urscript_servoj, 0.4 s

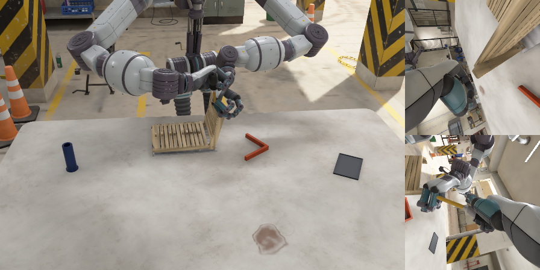R joints 56 54 -49 88 -34 68 50, 670 -195 356, 41 74 -53, -60 66 45, 0, tips 86 117 97, 31 58 100, 7 49 86. L joints 65 24 -90 117 1 -71 -2, 591 -120 207, 81 26 -53, -20 97 16, 0, tips 24 -51 133, 28 -66 135, 9 -54 84. Torso joints 561. Base. Camera 1711 -815 966, -75 37 -54, 44 90 0
servoj([0.9722, 0.9511, -0.8477, 1.5433, -0.5948, 1.1929, 0.8809]) # right
rq_move(255) # right
set_thumb([0.086, 0.117, 0.097]) # right
set_index([0.031, 0.058, 0.100]) # right
set_middle([0.007, 0.049, 0.086]) # right
servoj([1.1397, 0.4259, -1.5647, 2.0479, 0.0189, -1.2378, -0.0286]) # left
rq_move(255) # left
set_thumb([0.024, -0.051, 0.133]) # left
set_index([0.028, -0.066, 0.135]) # left
set_middle([0.009, -0.054, 0.084]) # left
set_torso([0.561])
set_base([0.000, 0.000, 0.0000])

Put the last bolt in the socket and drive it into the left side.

servoj([0.9764, 0.9538, -0.8492, 1.5470, -0.5976, 1.1920, 0.8880]) # right
set_thumb([0.083, 0.118, 0.098]) # right
set_index([0.031, 0.058, 0.096]) # right
set_middle([0.007, 0.051, 0.081]) # right
servoj([1.1942, 0.4262, -1.6308, 2.1049, -0.0070, -1.0811, -0.1340]) # left
set_thumb([0.024, -0.053, 0.132]) # left
set_index([0.028, -0.064, 0.133]) # left
